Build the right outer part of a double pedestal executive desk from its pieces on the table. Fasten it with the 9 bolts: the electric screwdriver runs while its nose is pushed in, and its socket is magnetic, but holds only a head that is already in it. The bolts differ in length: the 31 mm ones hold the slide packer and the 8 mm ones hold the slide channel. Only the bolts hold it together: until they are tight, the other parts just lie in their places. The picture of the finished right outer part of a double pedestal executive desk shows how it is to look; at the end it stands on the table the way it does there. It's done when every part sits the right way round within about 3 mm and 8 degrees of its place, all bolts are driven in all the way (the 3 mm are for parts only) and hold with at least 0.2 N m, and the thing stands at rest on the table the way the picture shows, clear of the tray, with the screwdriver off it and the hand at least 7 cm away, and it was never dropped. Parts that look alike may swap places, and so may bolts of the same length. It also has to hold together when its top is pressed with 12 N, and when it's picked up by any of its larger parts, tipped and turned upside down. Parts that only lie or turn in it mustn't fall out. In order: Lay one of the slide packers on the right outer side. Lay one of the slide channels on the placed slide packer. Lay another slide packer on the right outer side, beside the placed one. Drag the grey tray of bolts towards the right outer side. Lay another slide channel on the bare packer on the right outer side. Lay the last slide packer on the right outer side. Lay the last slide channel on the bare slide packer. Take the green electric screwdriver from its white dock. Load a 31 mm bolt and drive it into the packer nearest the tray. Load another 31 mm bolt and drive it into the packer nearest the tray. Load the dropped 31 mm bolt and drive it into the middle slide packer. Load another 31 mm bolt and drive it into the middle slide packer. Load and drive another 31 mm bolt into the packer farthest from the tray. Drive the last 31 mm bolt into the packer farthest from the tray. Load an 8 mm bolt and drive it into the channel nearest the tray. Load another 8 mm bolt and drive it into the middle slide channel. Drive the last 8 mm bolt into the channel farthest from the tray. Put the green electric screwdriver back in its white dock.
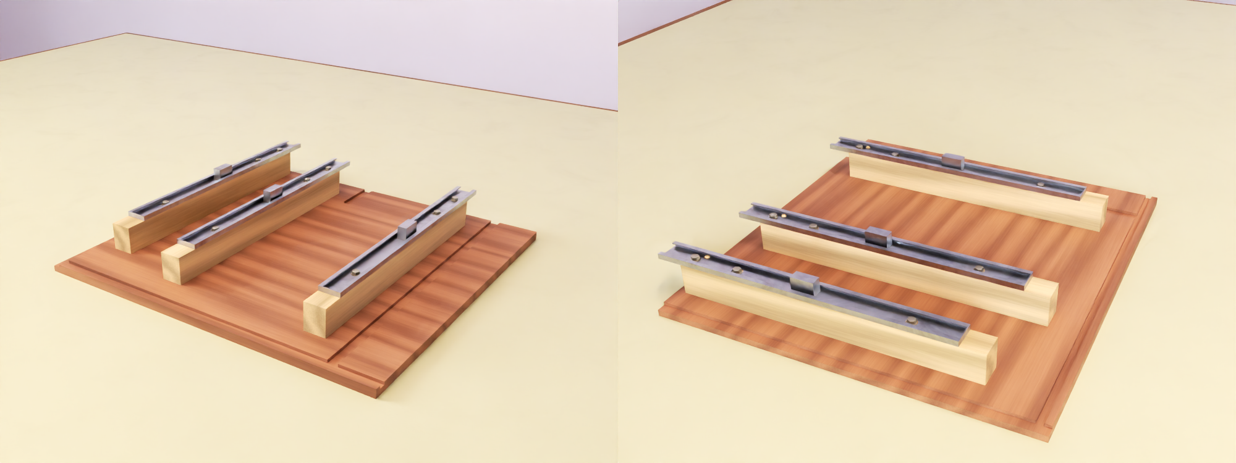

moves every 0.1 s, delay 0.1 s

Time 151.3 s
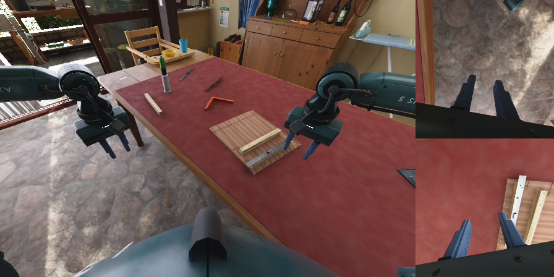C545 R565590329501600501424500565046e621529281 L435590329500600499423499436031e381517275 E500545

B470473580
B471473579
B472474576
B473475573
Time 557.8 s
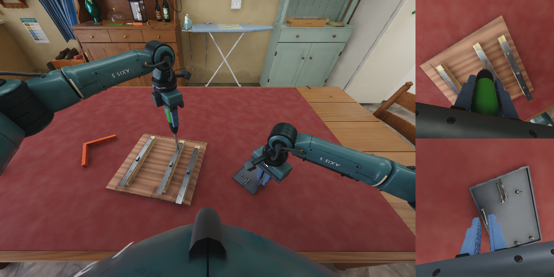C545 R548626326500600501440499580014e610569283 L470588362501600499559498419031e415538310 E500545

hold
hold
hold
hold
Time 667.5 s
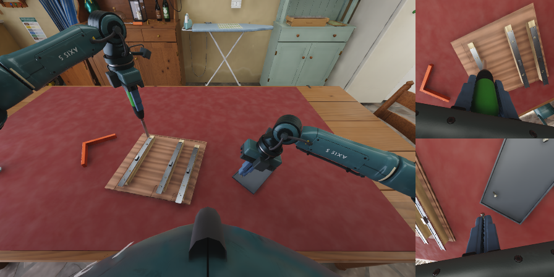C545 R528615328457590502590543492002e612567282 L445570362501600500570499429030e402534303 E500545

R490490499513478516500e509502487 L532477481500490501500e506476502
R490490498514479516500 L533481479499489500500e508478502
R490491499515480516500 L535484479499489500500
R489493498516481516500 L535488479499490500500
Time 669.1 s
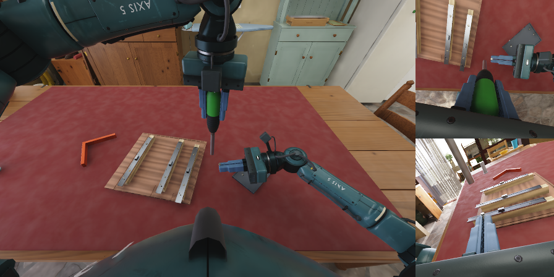C545 R508603325401514502503511599002e605592262 L506555325500600500598500483030e433513310 E500545

R495498499511498506500 L507509496500498500500
R497499499506499504500 L503509498
L501506499
R500500500501500500500 L500503500
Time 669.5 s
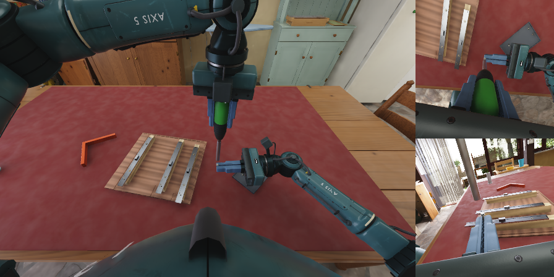C545 R506602324400507501501500600002e602596260 L508559324500600500599500484030e434514311 E500545

hold
hold
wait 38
L500502500
L500507500
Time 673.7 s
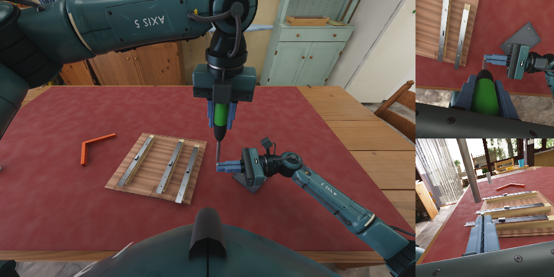C545 R506602324400507501501500600002e602595261 L508559324500600500599500484030e434515311 E500545

L500510501
L500508501
R500499500 L500504500
hold
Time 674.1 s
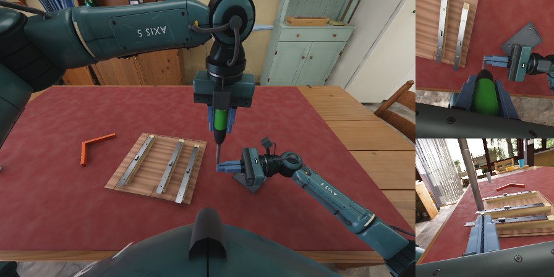C545 R506602324400507501501500600002e602595261 L508563325500600500599500484030e434516311 E500545

L500500500
hold
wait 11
L500501500
hold
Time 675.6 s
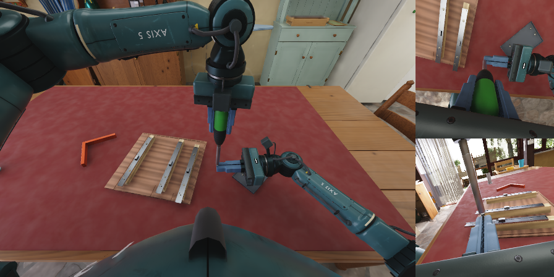C545 R506602324400507501501500600002e602595261 L508563325500600500599500484030e434517311 E500545

L500501500
L500501500500504500500
L500502500500509500500
L501502500500512500500
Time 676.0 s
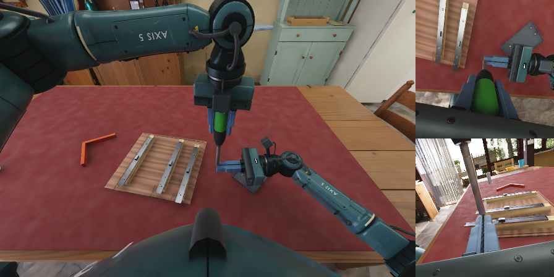C545 R506602324400508501501500600002e602595261 L508564325500600500598500480030e434517312 E500545

L501501500500513500500
L501500499500513500500
L501501499500512499500
L501500500500512499500
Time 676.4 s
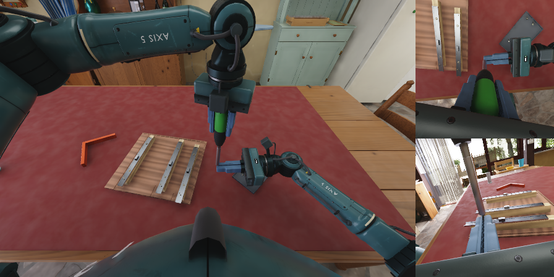C545 R506602324400508501501500600002e602595261 L508565324499600500592501461030e434518312 E500545

L501500500499512499500
L500501500499513499500
L500500499500513500500
L500500499500512500500
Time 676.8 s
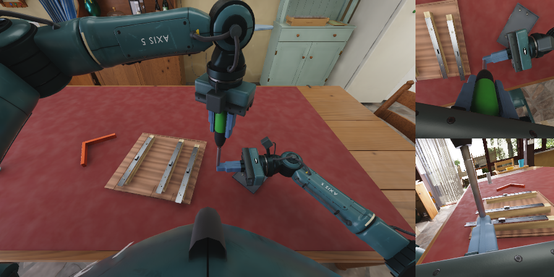C545 R506602324400507501501500600000e602595261 L508565325500600500583500444030e434519312 E500545

L500500499500512500500
L500501500500512500500
L500501500499512500500
L500500500499512500500
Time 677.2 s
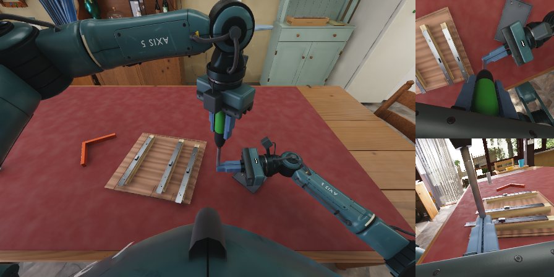C545 R506602324400508501501500600002e602595261 L508565324500600500571500430030e434520312 E500545

L500500499500512500500
L500501499500513500500
L500501500499513500500
L500501500499512500500
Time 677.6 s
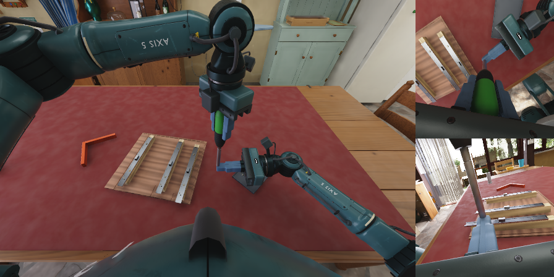C545 R506602324400508501501500600000e602595261 L508565324500600500556500417030e434521313 E500545

L500501499500512500500
L500501499500512500500
L500500500499511500500
L500500500499502500500
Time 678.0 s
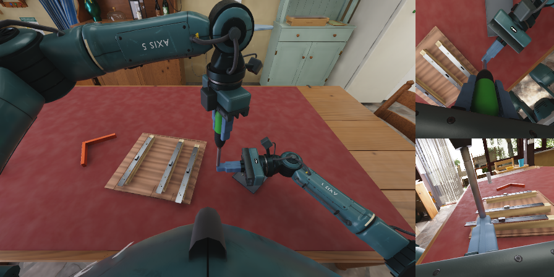C545 R506602324400508501501500600000e602595261 L508565324500600500540500408030e435522313 E500545

L500501499500490500500
L500501499500483500500
L500501500499482500500
L500501500499488500500
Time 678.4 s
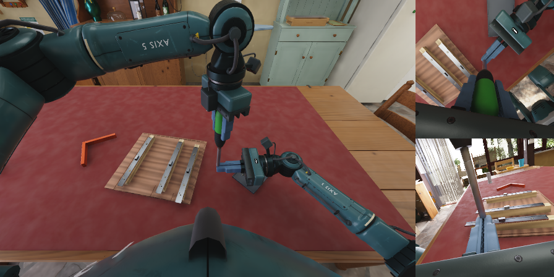C545 R506602324400508501501500600000e602595261 L508565324500600500553500415030e434521313 E500545

L500501500500495500500
hold
hold
Le501507502
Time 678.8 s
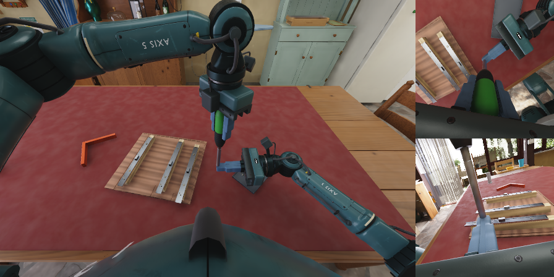C545 R506602324400508501501500600000e602595261 L508565324500600500560500420030e434521313 E500545

hold
hold
hold
hold
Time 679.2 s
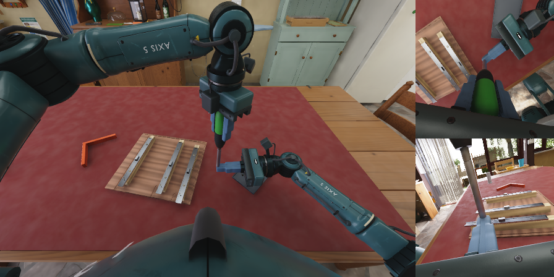C545 R506603324400508501501500600000e602596261 L508566324500600500560500420030e435523313 E500545

hold
hold
hold
hold
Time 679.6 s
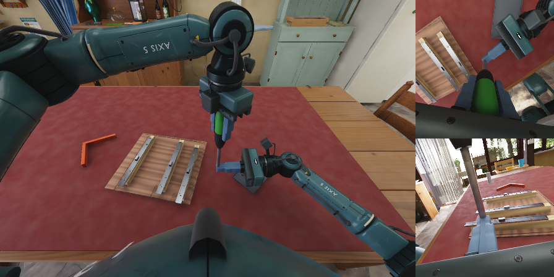C545 R506603324400508501501500600000e602596261 L508566324500600500560500420030e435523313 E500545

hold
hold
hold
hold
